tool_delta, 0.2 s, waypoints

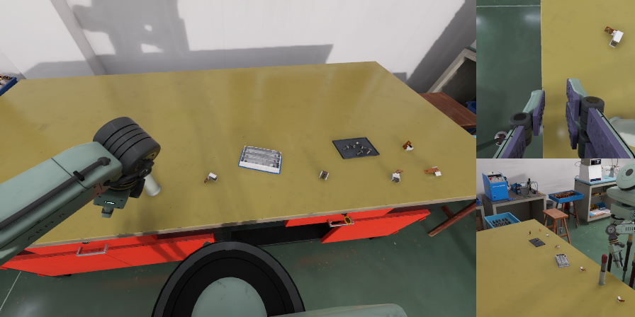R -307 419 197, -56 83 -1, -6 -3 100, 22. Base. Camera 555, 0 77 63, 100 0 0

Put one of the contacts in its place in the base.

R525530537489506513500
